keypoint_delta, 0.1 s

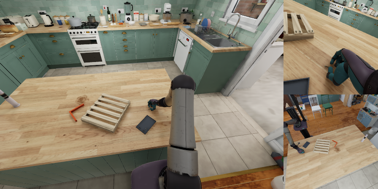R 72 800 617, -35 93 -11, -37 -3 93, 2, tips 17 34 106, 19 59 108, 6 44 74, -10 40 66, -21 39 60. Base. Camera 808, 0 71 70, 100 0 0

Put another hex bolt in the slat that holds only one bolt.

R491502498503499496501500495t500500500i500500500m500500500r500500500l500500500
